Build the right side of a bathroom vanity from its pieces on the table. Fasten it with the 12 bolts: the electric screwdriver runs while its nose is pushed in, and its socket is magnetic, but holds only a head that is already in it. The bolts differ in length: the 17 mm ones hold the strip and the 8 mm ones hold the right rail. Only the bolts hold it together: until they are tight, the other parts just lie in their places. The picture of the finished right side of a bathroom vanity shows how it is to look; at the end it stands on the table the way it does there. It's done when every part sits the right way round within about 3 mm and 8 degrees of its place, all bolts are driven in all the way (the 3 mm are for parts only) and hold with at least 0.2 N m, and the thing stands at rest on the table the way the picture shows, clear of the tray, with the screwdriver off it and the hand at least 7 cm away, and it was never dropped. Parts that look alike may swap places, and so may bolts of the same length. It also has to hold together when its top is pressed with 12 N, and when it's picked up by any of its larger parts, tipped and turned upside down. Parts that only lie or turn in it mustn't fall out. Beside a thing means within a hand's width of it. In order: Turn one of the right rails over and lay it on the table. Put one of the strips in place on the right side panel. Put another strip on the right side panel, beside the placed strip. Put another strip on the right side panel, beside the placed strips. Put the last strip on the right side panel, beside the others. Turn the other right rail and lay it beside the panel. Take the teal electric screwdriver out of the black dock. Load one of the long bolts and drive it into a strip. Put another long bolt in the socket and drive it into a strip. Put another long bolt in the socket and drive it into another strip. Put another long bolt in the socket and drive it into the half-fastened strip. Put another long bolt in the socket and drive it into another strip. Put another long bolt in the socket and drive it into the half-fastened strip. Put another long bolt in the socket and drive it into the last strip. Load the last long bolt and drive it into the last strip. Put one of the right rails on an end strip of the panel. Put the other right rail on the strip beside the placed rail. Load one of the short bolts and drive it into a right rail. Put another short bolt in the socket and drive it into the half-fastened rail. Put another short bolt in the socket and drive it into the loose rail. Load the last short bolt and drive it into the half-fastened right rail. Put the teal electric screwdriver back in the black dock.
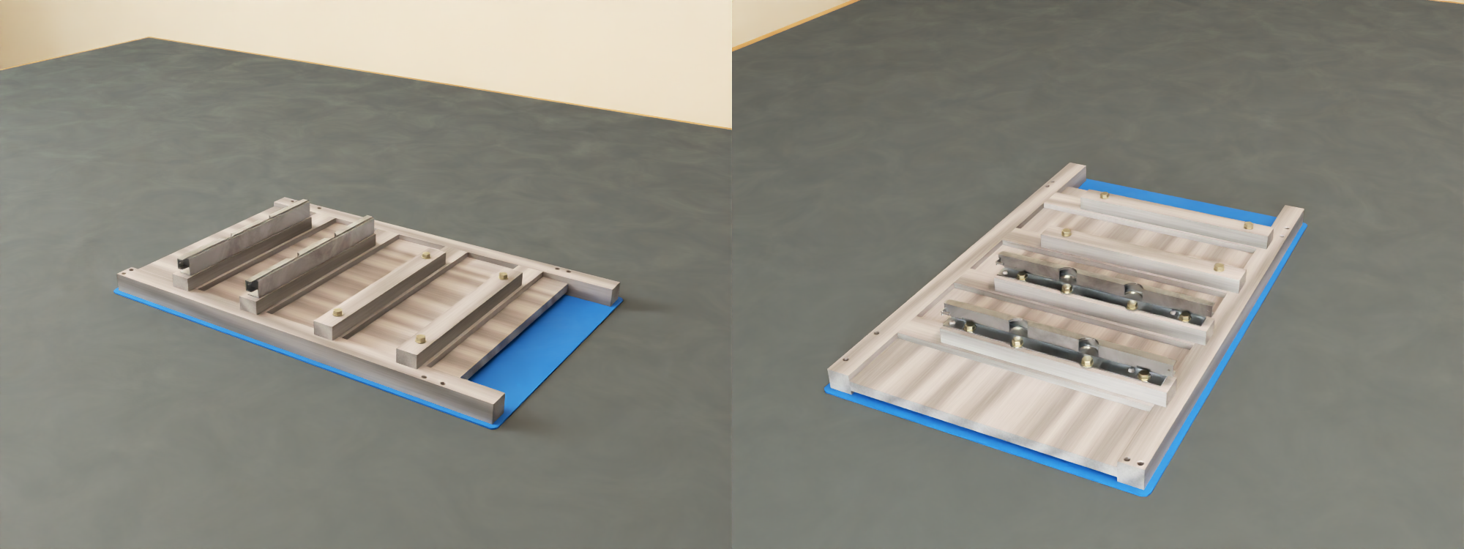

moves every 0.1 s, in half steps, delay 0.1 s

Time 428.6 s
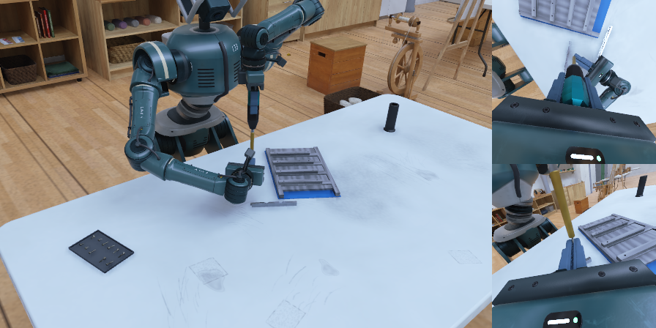C530 R507682565520512597598499480002e427663538 L505638564501600499514499401033e549577626

L499498498501462502500
L499498498498462501500e490486506
L500498500498462501500
L500500500498462501500
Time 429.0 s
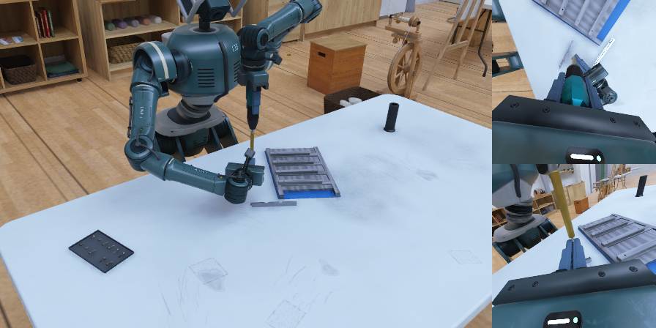C530 R507682565520512597598499480002e427663538 L506639564501600500544499410033e547574627

L502500499498472501500
L502500499500492500500
L499498498500506500500
L499496498
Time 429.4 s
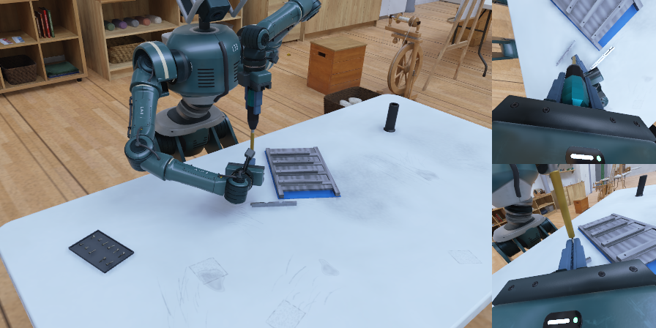C530 R507682565520512597598499480002e427663538 L506639563501600500554500416033e547574627

hold
L500496500
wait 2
L500496500498500501500
hold
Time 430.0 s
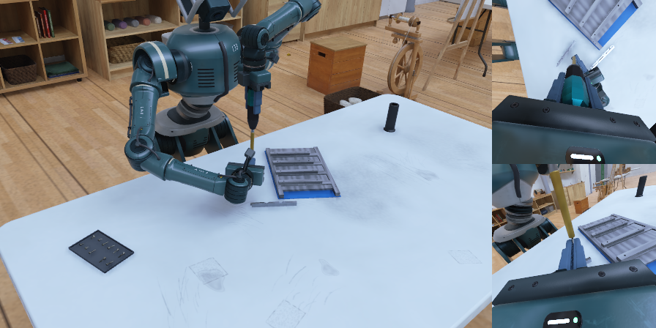C530 R507682565520512597598498480002e427663538 L506638563501600500552500415033e546574627

hold
hold
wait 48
R501502502498500501514
R501502502498500501507
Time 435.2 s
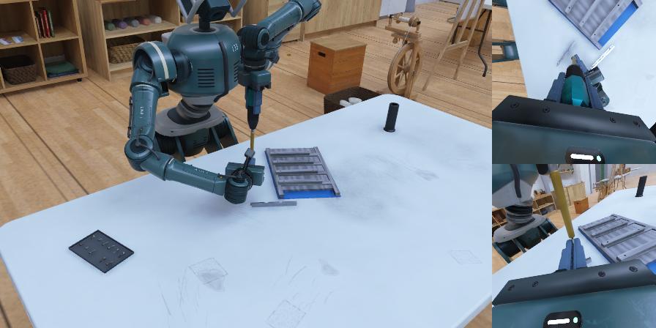C530 R507682565520512597598499480003e427663538 L506638563500600500552500415033e547574627

R500500500500500500500
hold
R498500497 L500494500
R497498490 L498486501
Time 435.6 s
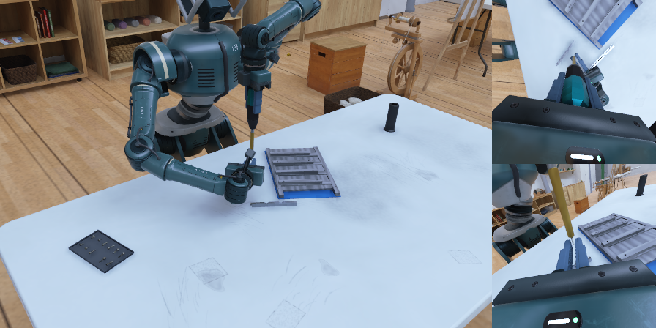C530 R507683565520512597598499480008e427663538 L506638563500600499552499415033e547574627

R494496475e503486493 L498472501
R492494460 L498456501
R491494459 L498454501
R492494467 L498464501
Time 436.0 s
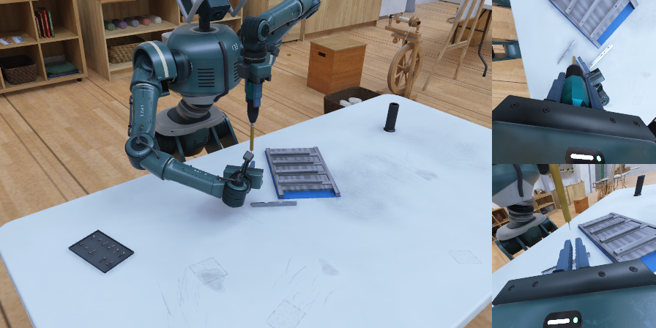C530 R506682559520512597598499480008e428661537 L506632563500600499552499415033e546572628

R496496481 L500478500
R498498492
hold
R500500500
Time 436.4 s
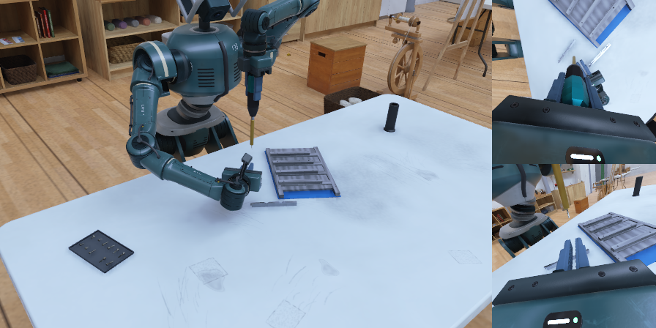C530 R505681555520512597598499480008e429659536 L506628563500600499552499415033e545571629

hold
hold
hold
hold
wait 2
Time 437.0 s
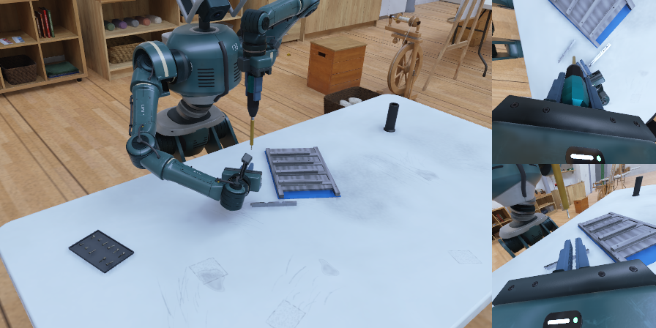C530 R505681555520512597598499480008e429659536 L506628563500600499552499415033e545571629

hold
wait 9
R496500498498500501500
R489502490495500503500
R474502476488500507500 L500496500
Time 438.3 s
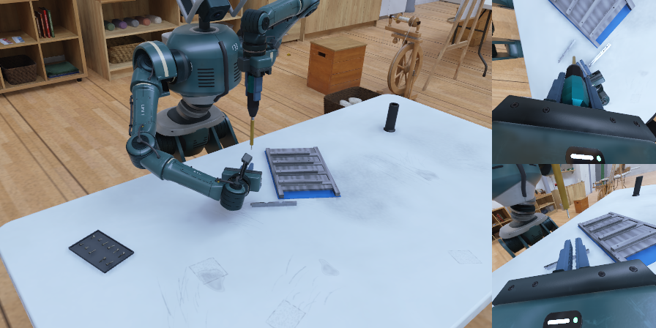C530 R505681555520513597598499480008e429659536 L506628563500600499552499415033e545571629

R452500459478502511500 L501492502
R434498444472504515500 L507494508
R423498439468504517500 L520502521
R421498435466502518500 L540512539e535492539
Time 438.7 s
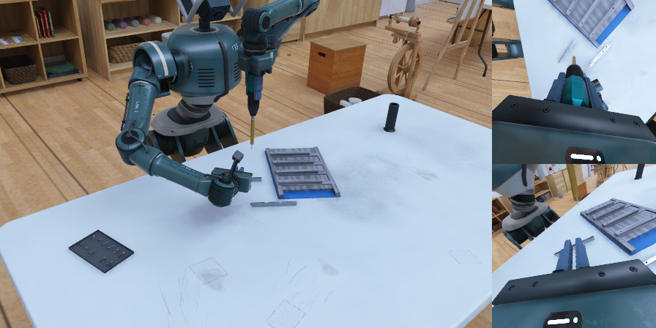C530 R493681545520531593597504478008e418652533 L507628564500600499552499415033e547571631

R422500433466504518500 L560520557
R421502431466506518500 L573526570
R421504431466506518500 L578530575
R421506431464506517500e453458500 L579530574e563510577
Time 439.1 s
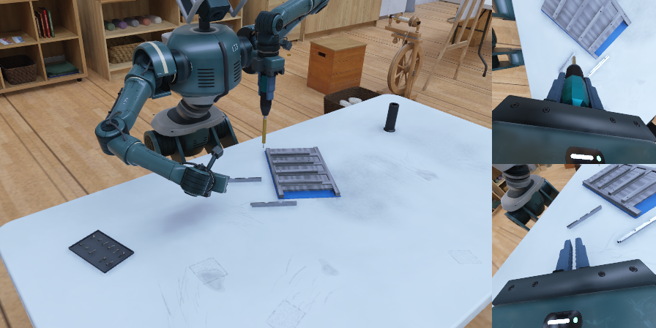C530 R479681533518552583596510473008e409645532 L518632575500600499552499415033e557571641

R421508431465506516500 L579532574502500499500
R424508432465506516500 L578532572
R424512432465508516500 L578534572e550530582
R424512432464508514500 L577532570
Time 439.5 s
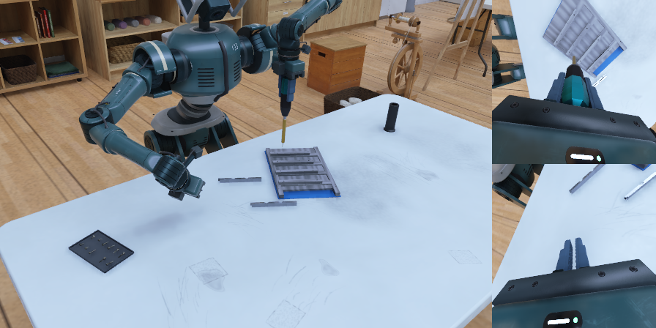C530 R462683518514574566593514465008e399638533 L535639591500600499552499415033e570575658

R424514432466508513500 L573528570
R424516432465510512500 L566524563e530536580
R424520432463510513500 L553522552
R423520430463510513500 L534522538
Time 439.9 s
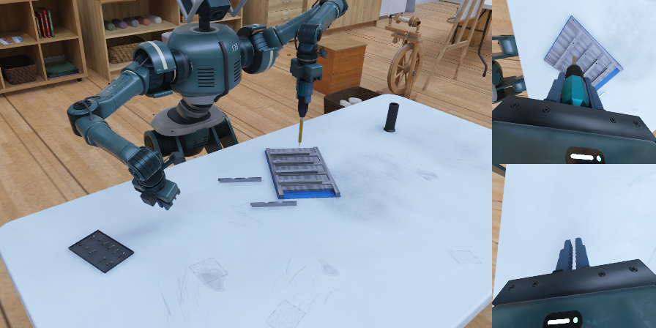C530 R445686503510589544588513455008e391634535 L550646605500600499552499415033e579583676

R422520428465510512500 L519524519
R421522426464512510500 L506522506
R423524430466512509500 L500518500
R433530440469510507500 L498514501
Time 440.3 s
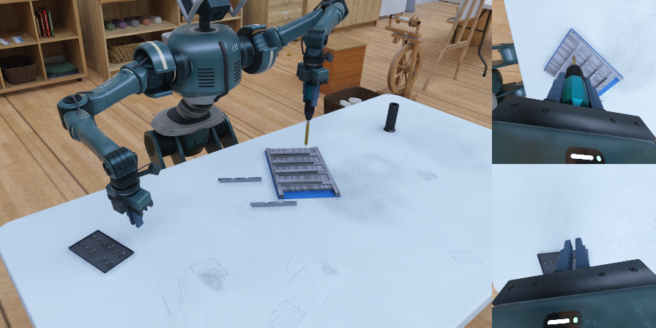C530 R429690488504598519584507446008e383632539 L555652610501600499552499415033e581587682

R450538453475506506500
R469540467484504505500 L500502500
R483536484492502502500
R494526494
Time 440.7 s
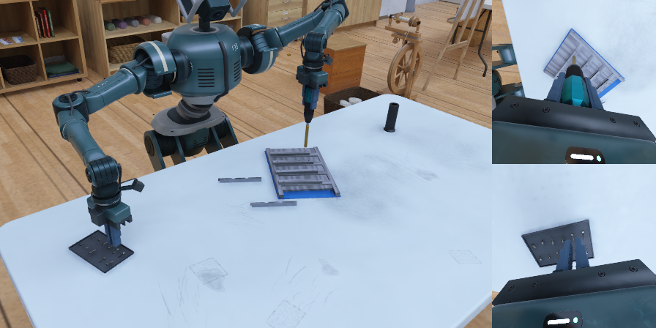C530 R418697477500600501580501440008e380632541 L555654611501600500552499415033e582588681

R498514501
R501506502
hold
R500502500
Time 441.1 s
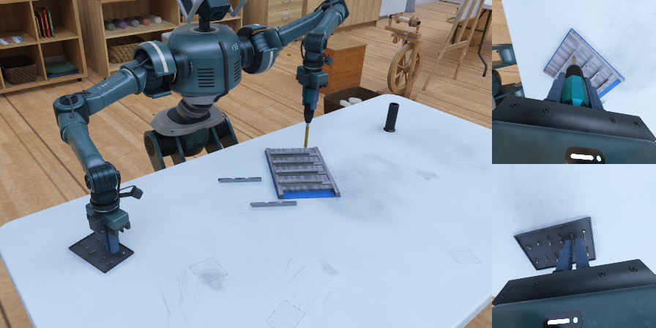C530 R417701477500600500580500440008e380633541 L555654611501600500552499415033e582588681

hold
hold
hold
hold
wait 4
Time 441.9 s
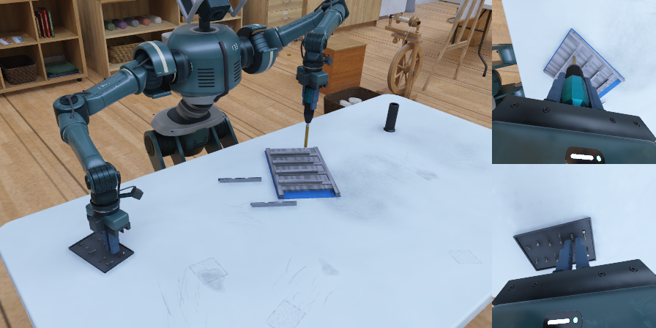C530 R417701477500600500580500440008e380633541 L555654611501600500552499415033e582588681

hold
hold
hold
hold
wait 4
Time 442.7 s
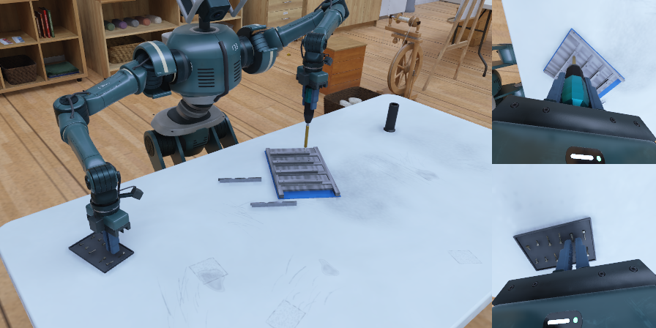C530 R417701477500600500580500440008e380633541 L555654611501600500552499415033e582588681

hold
hold
hold
hold
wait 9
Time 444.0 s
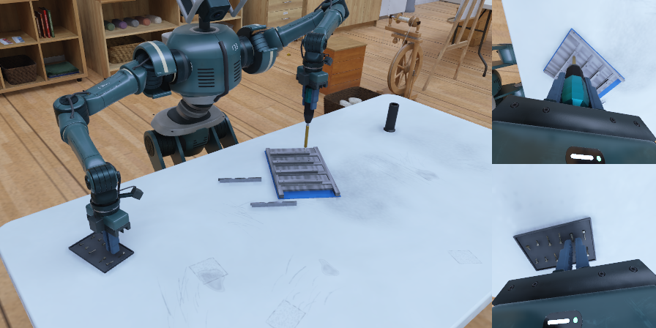C530 R417701477500600500580500440008e380633541 L555654611501600500552499415033e582588681

hold
hold
hold
hold
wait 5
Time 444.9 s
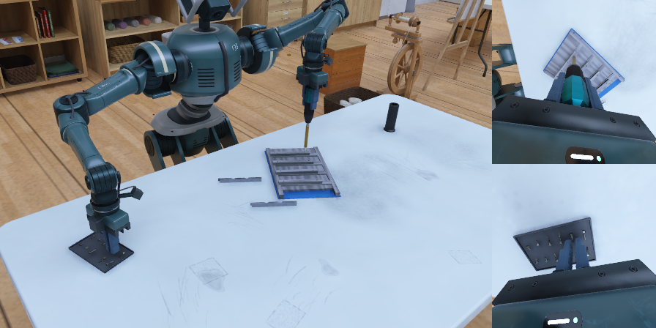C530 R417701477500600500580500440008e380633541 L555654611501600500552499415033e582588681

hold
hold
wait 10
R498508501500494500500 L498500501
R498514501500490500500 L496502500
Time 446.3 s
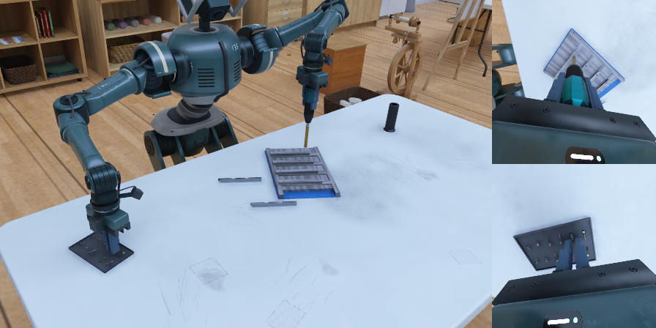C530 R417701477500600500580500440008e380633541 L555654611501600500552499415033e582588681

R500514500 L498506501
R500508500 L500506500
R500506500
R500506500
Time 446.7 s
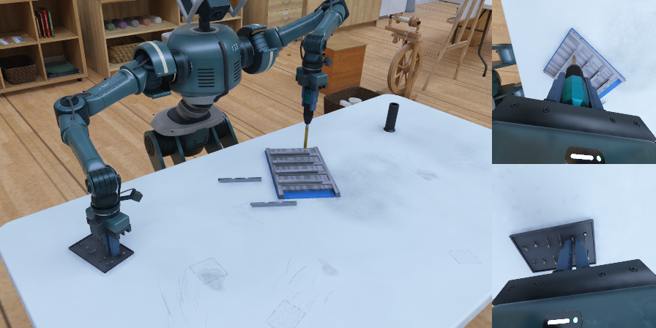C530 R417704477500600500583500444008e381634541 L555655611501600500552499415033e582589681

hold
R500502500500500500492
hold
hold
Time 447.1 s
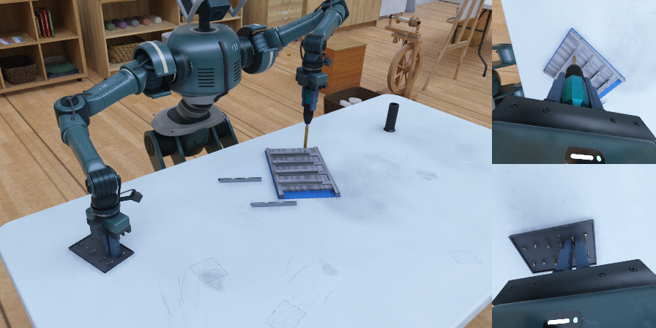C530 R416704477500600500583500444006e381634541 L555655611501600499552499415033e582588681

hold
L500502500
hold
hold
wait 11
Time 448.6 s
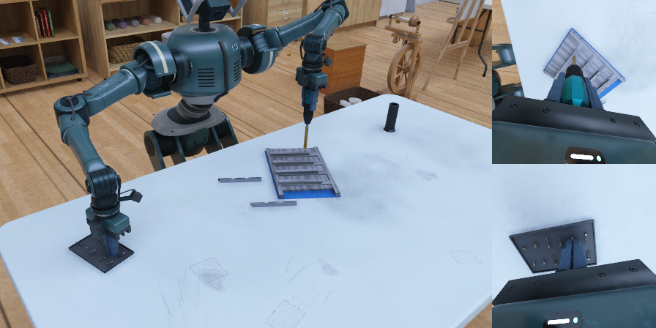C530 R416704477500600500583500444002e381634541 L555655611501600499552499415033e582589681

L501498502
L501494502e497492502
hold
hold
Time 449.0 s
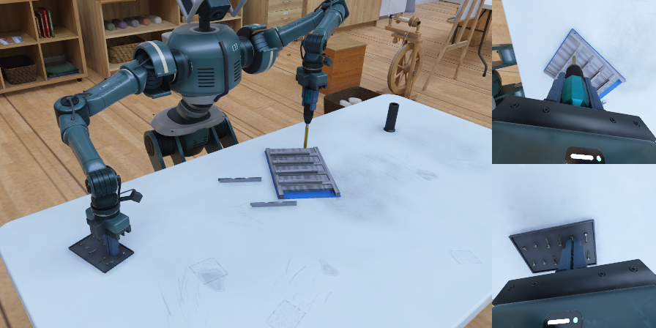C530 R416704477500600500583500444002e381634541 L555655611501600500552499415033e582588681

L497500499
L497502499
L500502500
L500502500
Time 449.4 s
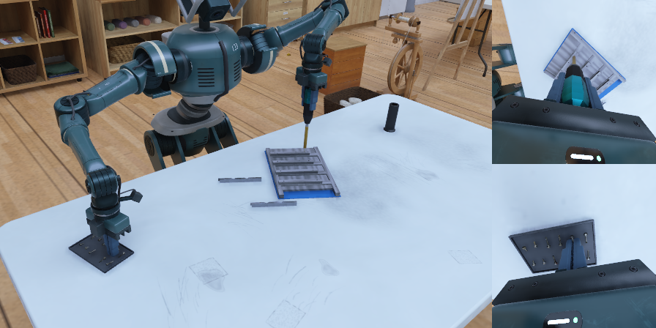C530 R417704477500600500583500444002e381634541 L555655611501600500552499415033e582588681

hold
hold
hold
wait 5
L500500500
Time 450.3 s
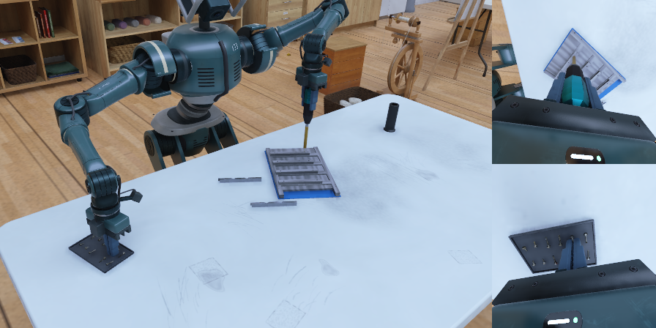C530 R417704477500600500583500444002e381634541 L555655611501600500552499415033e582588681

L500496500
L502494499
hold
L499498498
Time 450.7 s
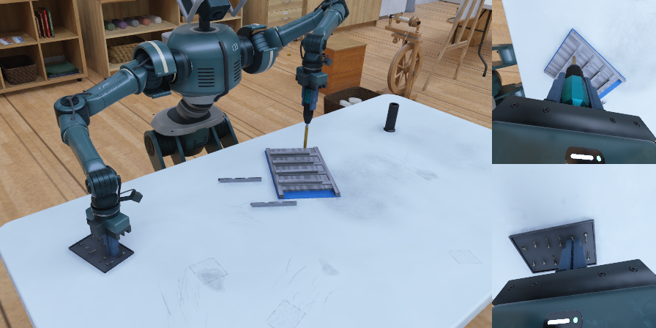C530 R417704477500600500583500444002e381634541 L555655611501600500552499415033e582588681

L497502499
L498502501
hold
L500502500
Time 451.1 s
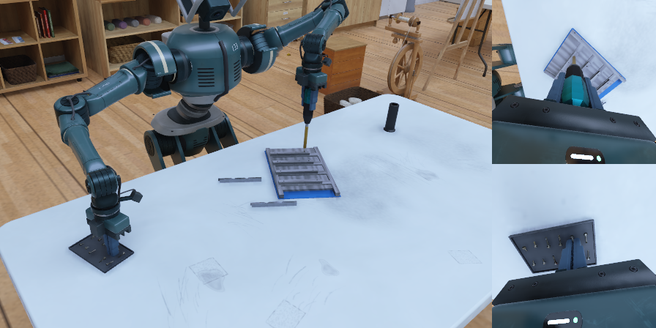C530 R417704477500600500583500444002e381634541 L555655611501600499552499415033e582588681

hold
hold
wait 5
L502498499
L502494499
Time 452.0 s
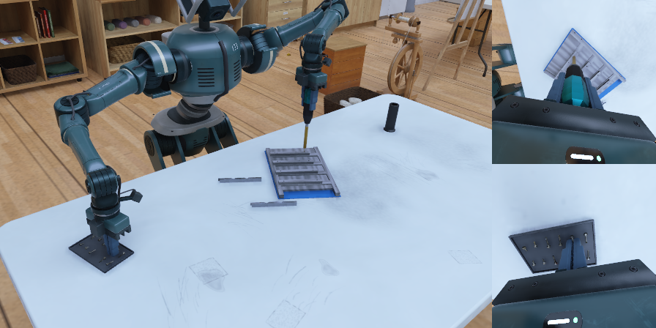C530 R417704477500600500583500444002e381634541 L555655611501600499552499415033e582588681

hold
hold
L500498500
L500502500
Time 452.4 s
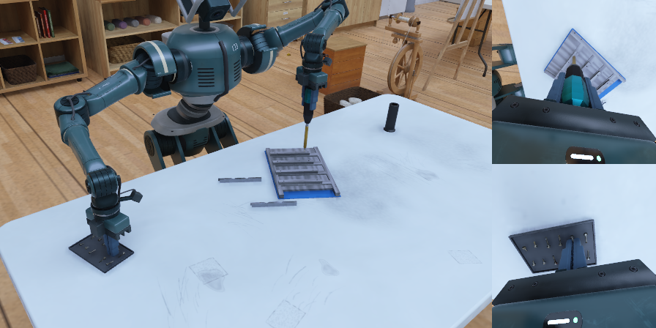C530 R417704477500600500583500444002e381634541 L555655611501600500552499415033e582588681

hold
hold
L500500500
hold
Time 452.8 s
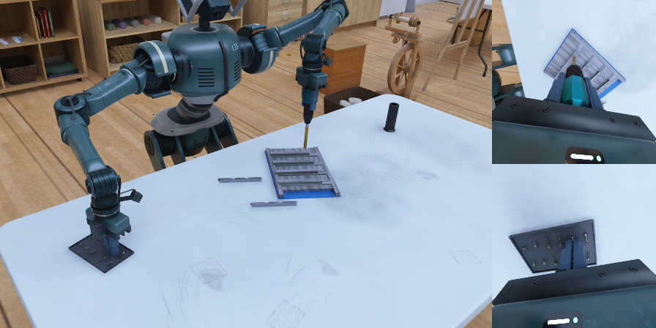C530 R417704477500600500583500444002e381634541 L555655611501600500552499415033e582588681

hold
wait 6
L500496500
L500494500
hold
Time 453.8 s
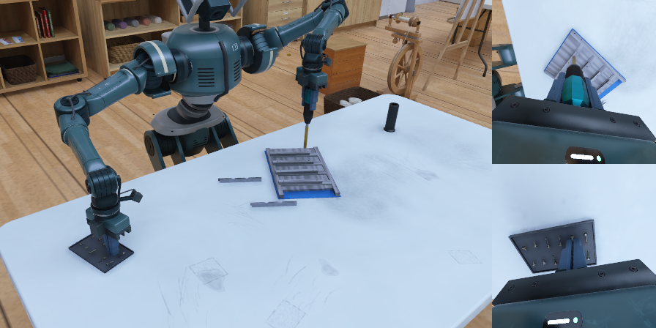C530 R417704477500600500583500444002e381634541 L555655611501600500552499415033e582588681

hold
L500502500
hold
L500502500
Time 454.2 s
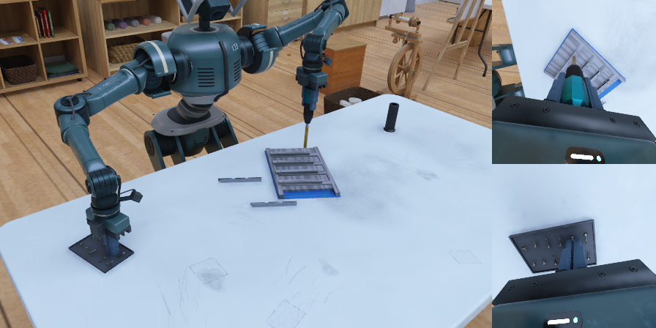C530 R417704477500600500583500444002e381634541 L555655611501600500552499415033e582588682

hold
hold
hold
hold
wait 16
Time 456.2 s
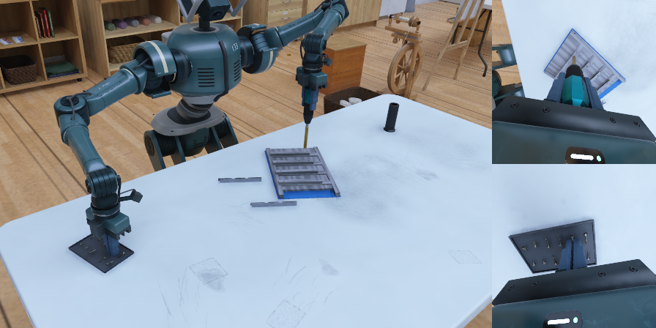C530 R417704477500600500583500444002e381634541 L555655611501600500552499415033e582588682

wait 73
L500500500
L500496500
L500494500
L501494497
L501496497
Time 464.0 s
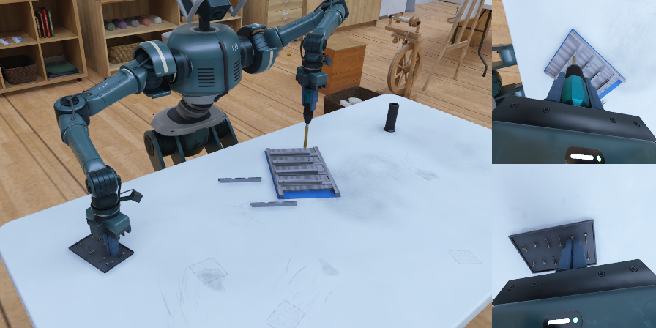C530 R417704477500600500583500444002e381634541 L555655611501600500552499415033e582588682

L500502500
L500506500
hold
hold
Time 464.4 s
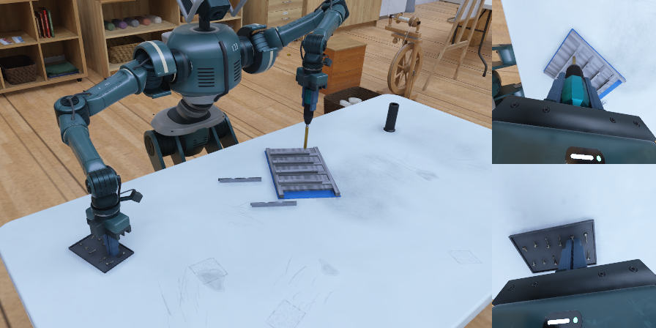C530 R417704477500600500583500444002e381634541 L555656611501600500552499415033e582588681

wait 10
L498500501
L498504501
L498506501
L497504499
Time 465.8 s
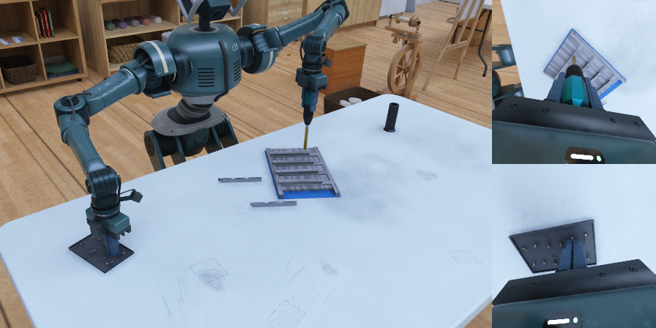C530 R417704477500600500583500444002e381634541 L555657611501600499552499415033e582589681

L499504498
L499504498
L497502499
L496500498
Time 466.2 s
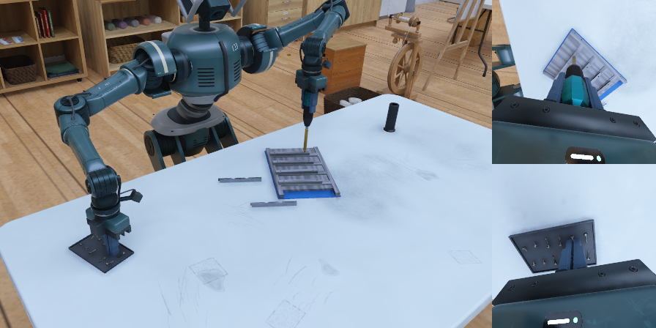C530 R417704477500600500583500444002e381634541 L555657611501600500552499415033e582589681

L500500500
L505500501
hold
L501500497
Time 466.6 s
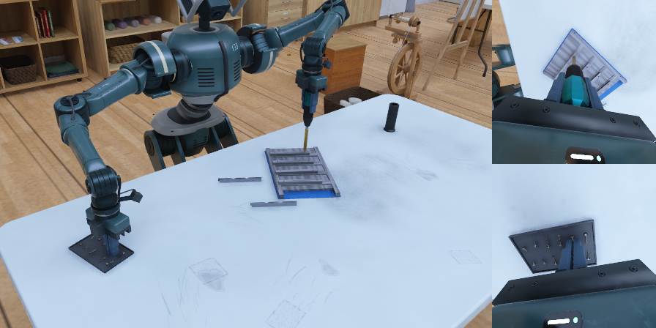C530 R417704477500600500583500444002e381634541 L555657611500600499552499415033e582589681

L497500499
L495500503
hold
L499500498
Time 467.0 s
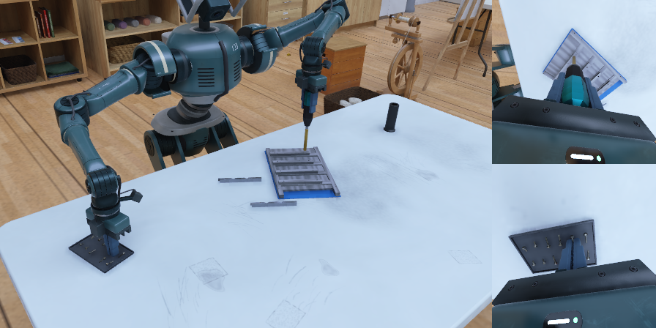C530 R417704477500600500583500444002e381634541 L555657611501600499552499415033e582589681

L501500497
hold
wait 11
R500498500
R500488500 L499504498
